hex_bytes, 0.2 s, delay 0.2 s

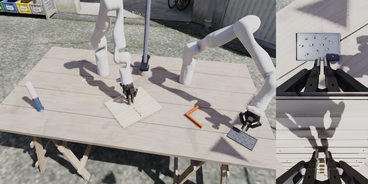R -45 977 969, 15 97 -21, 82 0 57, 17. L 638 961 734, -17 97 -19, -75 -1 66, 8. Camera 1017, 0 68 73, 100 0 0

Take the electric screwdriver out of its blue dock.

800800800800800800A10800800800800800800E57
